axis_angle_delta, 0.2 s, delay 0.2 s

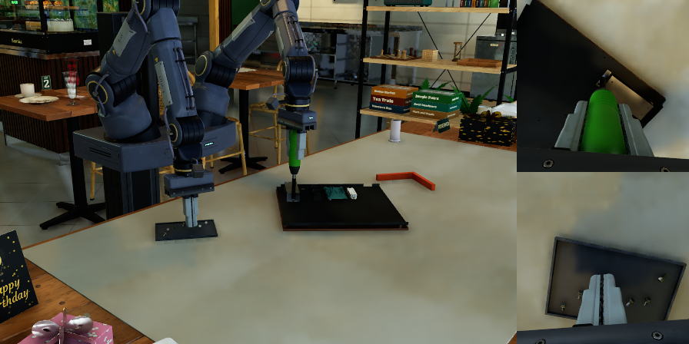R 454 -262 30, 8 -3 -100, -36 -93 0, 2. L 529 49 154, -1 -1 -100, -97 25 1, 31. Base. Camera 1395 -1073 546, -63 71 -30, 75 67 1

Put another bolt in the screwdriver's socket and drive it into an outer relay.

right position: 0.0 0.1 1.1; gripper: 0.0
left position: 0.0 0.0 3.0; gripper: 0.0
base: 0.0 0.0 0.0
